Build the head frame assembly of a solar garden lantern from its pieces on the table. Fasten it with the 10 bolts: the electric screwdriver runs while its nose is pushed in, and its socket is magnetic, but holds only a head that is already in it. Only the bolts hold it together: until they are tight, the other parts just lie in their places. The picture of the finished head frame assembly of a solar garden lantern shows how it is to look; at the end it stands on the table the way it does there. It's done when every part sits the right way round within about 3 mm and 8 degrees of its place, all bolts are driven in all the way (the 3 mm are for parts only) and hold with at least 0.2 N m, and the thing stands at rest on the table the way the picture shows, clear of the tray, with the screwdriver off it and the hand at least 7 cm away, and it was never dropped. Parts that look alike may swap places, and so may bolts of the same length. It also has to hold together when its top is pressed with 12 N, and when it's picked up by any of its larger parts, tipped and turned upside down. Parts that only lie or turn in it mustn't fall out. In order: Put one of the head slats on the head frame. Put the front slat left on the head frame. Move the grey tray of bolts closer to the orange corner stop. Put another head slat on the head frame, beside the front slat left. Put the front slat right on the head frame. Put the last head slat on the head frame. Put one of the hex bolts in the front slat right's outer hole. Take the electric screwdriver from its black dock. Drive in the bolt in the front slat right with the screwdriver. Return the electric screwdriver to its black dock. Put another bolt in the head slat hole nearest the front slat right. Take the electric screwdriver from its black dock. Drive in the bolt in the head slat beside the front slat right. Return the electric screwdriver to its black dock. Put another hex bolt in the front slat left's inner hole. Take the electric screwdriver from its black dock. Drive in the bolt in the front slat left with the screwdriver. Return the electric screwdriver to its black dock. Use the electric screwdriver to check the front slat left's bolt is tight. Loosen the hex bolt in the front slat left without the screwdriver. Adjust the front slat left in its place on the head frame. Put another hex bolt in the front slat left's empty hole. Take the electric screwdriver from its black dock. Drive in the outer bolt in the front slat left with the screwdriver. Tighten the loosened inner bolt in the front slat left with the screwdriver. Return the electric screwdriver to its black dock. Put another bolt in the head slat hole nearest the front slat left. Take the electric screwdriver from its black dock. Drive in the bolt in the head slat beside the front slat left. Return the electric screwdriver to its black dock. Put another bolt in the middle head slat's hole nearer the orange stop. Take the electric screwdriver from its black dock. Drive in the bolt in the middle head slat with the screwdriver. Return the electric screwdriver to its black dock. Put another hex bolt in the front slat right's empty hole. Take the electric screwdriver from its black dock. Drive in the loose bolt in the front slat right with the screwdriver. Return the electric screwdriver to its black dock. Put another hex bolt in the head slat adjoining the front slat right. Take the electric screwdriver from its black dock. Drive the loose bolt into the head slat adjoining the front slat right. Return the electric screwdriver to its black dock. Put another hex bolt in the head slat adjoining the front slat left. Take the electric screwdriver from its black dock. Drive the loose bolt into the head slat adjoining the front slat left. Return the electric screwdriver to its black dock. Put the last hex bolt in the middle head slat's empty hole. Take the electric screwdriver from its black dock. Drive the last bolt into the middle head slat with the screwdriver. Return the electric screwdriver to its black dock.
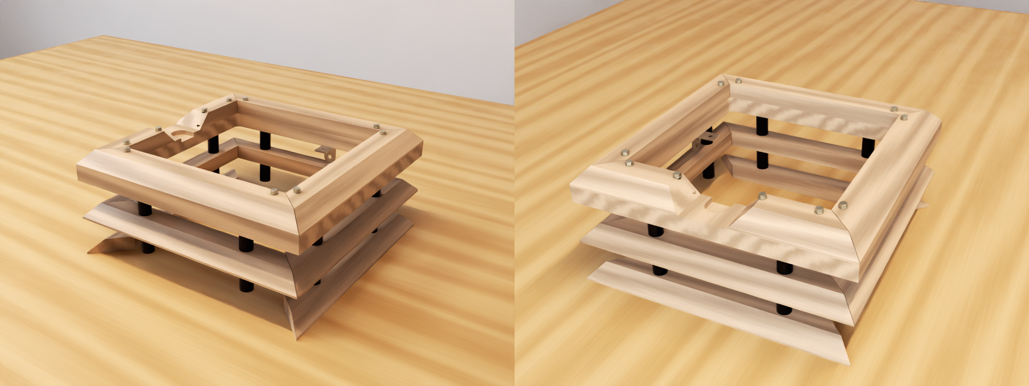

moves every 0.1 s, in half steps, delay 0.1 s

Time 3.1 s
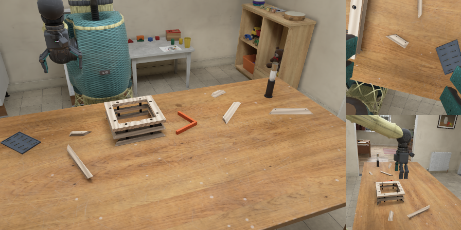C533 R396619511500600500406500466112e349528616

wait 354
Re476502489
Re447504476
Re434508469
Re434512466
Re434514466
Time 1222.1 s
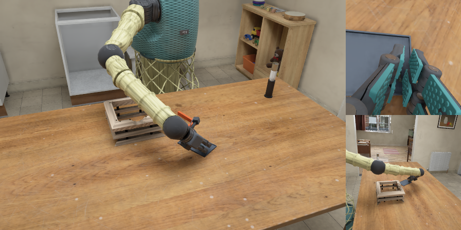C533 R537698493556571543561500420010e432626559

R501498502500506500500
R500498500500506500500
R500498503500506500500
R500498503500506500500
hold
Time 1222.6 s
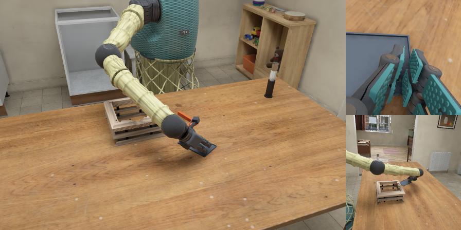C533 R537698493558571540556501417010e429625559

hold
hold
R501500502500496500500
R501500502
R503502500500496500500
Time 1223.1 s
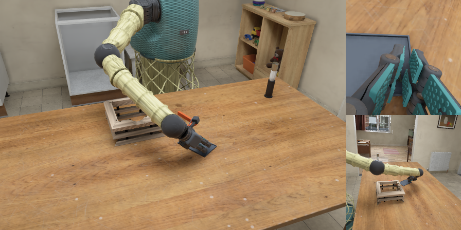C533 R537698493558571540556500417010e428625559

R500504500
R501506502
R501504502
hold
hold
hold
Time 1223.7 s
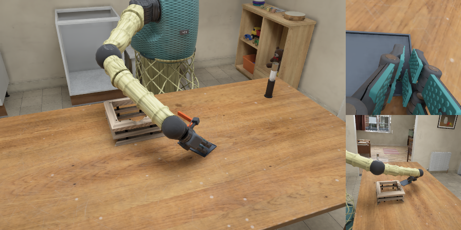C533 R537699493558571541557500418010e430626559

hold
hold
hold
hold
hold
hold
R501500502500500500495
R501500502500500500495
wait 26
R501494502
R501484502
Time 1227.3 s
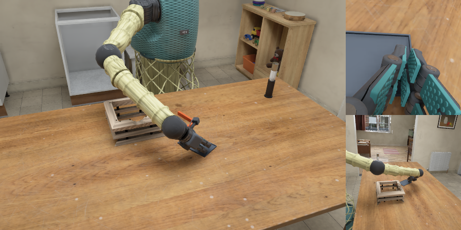C533 R537699493558570541557500418006e430626559

R501466502
R500450500
R497432503
R492416506501500504500e473462501
R480410514503504510500
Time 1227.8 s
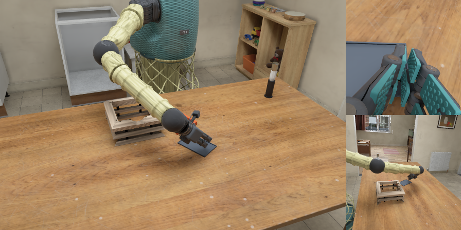C533 R537689493558571541557500418006e427620559

R467412519507506515500
R453422525509508521500
R441440532511512530500
R432462534513516536500e454452514
R425478538513516538500
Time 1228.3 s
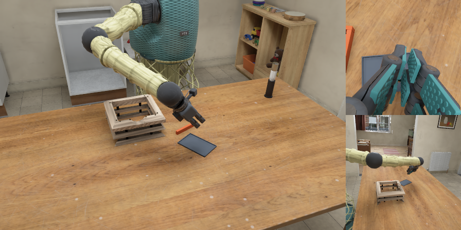C533 R527669499549577541550514414006e416606561

R422494540511516540500
R422502543511518540500e457474517
R423500542509520539500
R423502542507518541500
R424502543507518541500
